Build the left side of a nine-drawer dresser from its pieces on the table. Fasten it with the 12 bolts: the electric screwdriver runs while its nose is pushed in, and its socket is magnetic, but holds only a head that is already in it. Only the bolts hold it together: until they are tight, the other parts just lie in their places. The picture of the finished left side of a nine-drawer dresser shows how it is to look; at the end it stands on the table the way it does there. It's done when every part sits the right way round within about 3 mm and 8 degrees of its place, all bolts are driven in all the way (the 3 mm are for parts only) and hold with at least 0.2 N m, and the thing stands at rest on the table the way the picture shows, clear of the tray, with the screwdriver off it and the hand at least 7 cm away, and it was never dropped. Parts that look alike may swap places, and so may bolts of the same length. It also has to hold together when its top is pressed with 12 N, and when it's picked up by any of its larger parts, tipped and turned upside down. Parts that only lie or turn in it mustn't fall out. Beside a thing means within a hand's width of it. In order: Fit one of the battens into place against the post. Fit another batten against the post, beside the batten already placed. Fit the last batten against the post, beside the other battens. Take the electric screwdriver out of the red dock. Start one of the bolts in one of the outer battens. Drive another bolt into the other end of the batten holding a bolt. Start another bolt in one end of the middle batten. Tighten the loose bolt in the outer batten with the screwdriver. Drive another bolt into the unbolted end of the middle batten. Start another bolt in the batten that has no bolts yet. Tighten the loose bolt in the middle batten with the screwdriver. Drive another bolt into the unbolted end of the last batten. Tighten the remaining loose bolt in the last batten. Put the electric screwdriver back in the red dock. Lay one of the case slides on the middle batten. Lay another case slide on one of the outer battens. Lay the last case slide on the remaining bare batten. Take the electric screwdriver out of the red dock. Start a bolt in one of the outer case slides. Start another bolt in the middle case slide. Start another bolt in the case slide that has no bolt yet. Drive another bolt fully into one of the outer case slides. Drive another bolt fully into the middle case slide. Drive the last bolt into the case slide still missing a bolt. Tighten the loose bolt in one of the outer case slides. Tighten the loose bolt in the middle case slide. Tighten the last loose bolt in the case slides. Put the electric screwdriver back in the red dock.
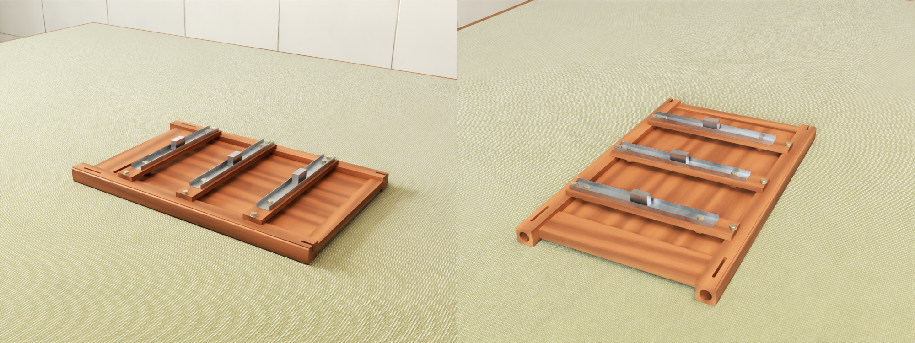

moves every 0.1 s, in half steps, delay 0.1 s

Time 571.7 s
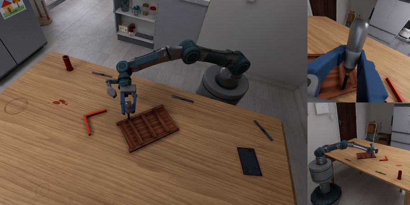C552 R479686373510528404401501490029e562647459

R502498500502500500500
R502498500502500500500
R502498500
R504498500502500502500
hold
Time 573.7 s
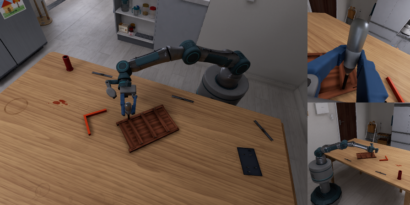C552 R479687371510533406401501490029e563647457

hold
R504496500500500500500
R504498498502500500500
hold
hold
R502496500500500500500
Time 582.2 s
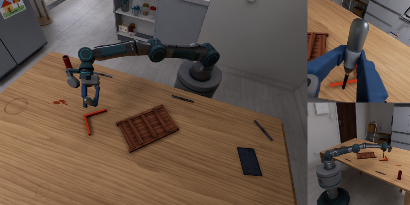C552 R431684378508556417400500491029e515653465

hold
hold
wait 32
R503494508
R499492514498504500500
R487486529496508502500
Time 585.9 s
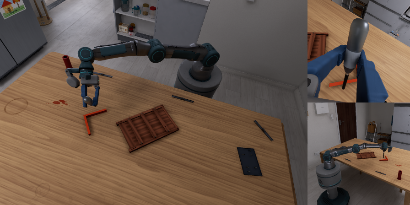C552 R430683378508556417400500491029e515654465

R478474546494512503500
R463470566492516505500
R452468578490520506500
R446466585488524506500
R445466585488524506500
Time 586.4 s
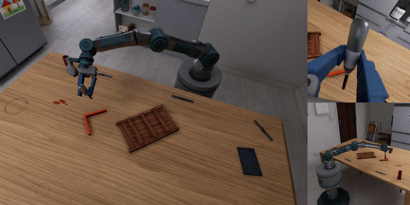C552 R420678394493549413400496506029e516641473

R446466585488526505500
R444468587488526505500
R442468591489526506500
R442468592489526506500
R444468588487526507500
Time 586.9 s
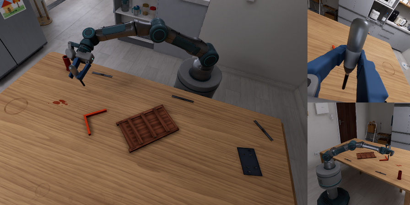C552 R403670417470538412405493530029e517634486

R449466585489528507500
R448464586489528506500
R448464588489528504500
R446468591489528505500
R449470590489528505500
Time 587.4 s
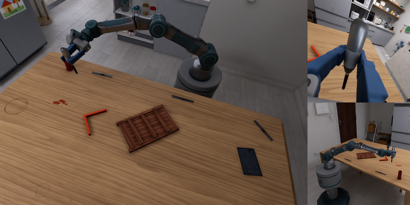C552 R388662441447527419416493553029e517632495

R449470593490530506500
R446470594489530505500
R447470593489530505500
R450470593491530505500
R452468592490532504500
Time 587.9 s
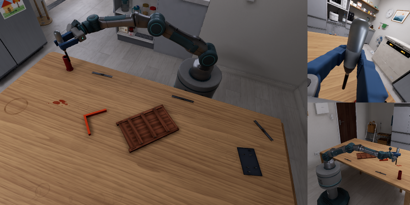C552 R372655466426517434433496574029e516635503

R452470592490532505500
R459484580492526504500
R467498565493522503500
R480512544496516502500
R492524523496508503500
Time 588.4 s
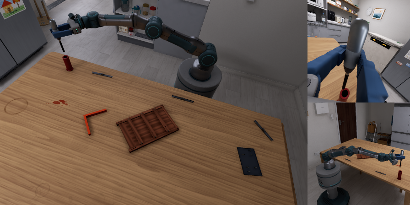C552 R360652487413511453452500588029e513643508

R502526510497504501500
R504520504
R509508500
R507502499
hold
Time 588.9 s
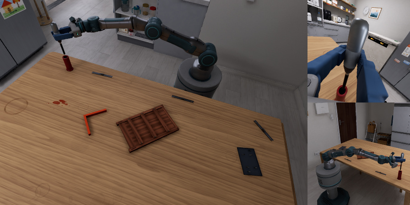C552 R360658489411510455455501589029e512645509

hold
hold
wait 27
R506500501
R504508500
R504522500
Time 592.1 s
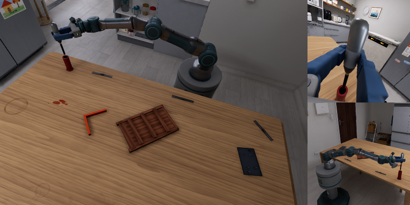C552 R359659489411510455455501589029e512645509

R503536499
R503550499
R505562498
R504568500
R504568500
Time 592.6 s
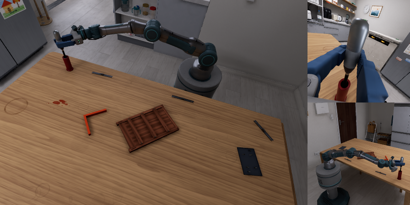C552 R359672488411510455455501589029e511649508

R504558500
R506536501
R506516501
hold
hold
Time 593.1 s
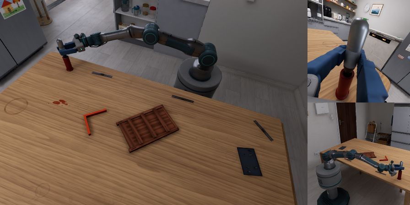C552 R359684488411510455455501589029e509654509

hold
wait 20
R506498501
R506504501
R506508501
R505510503
